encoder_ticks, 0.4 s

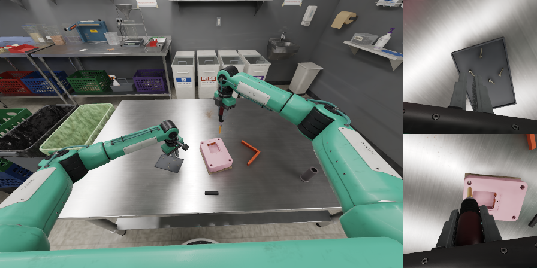R joints 81 23 -76 72 -100 97 107, 712 -130 256, -1 1 -100, -87 -50 0, 30. L joints 61 30 -80 90 65 -85 102, 600 129 61, 1 -1 -100, -69 73 -1, 10. Torso joints 676. Base. Camera 138 -3 708, 70 -2 -72, -3 -100 0
2975,2310,1179,2863,906,3148,3267,30,2747,2393,1143,3073,2785,1085,3208,10,676,0,0,2048

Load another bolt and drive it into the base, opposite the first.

2976,2310,1180,2864,907,3149,3268,10,2712,2399,1190,3064,2763,1064,3558,10,675,0,0,2048
